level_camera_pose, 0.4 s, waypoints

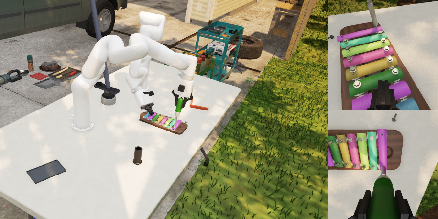R 198 822 1546, -9 99 -15, 90 2 -43, 35. L 33 961 1644, 58 57 -59, -71 0 -70, 0. Camera 1010, 6 49 87, 99 -12 0
R549706637491599485590502457035 L508740661558557441429500430000

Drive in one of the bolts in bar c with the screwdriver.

R549707636491598485590502457026 L508741661558557442429500430001
